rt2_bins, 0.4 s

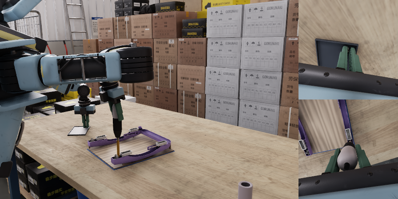R 413 -222 211, 21 -2 -98, -15 -99 -1, 35. L 586 318 15, 0 -1 -100, 67 -74 0, 6. Base. Camera -234 -1089 514, 67 71 -22, 72 -69 -2

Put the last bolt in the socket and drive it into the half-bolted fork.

0 129 127 128 128 128 128 255 128 128 128 128 128 128 240 128 128 128
